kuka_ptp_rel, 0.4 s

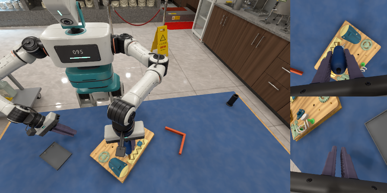R joints 56 57 -76 113 -89 54 33, 395 -104 66, 2 59 -81, 25 -78 -57, 12. L joints 95 29 -88 64 -87 96 37, 580 210 216, -1 -1 -100, 2 -100 1, 32. Torso joints 351. Base. Camera 801 238 768, -67 12 -73, 15 99 2

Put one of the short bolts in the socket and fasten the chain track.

R: PTP_REL {A1 8.05, A2 -4.44, A3 -3.09, A4 -2.64, A5 -7.58, A6 18.26, A7 35.40}
L: PTP_REL {A1 -1.34, A2 -0.65, A3 -0.53, A4 -3.08, A5 -0.97, A6 -1.69, A7 -2.47}
L: GRIP(22.6)
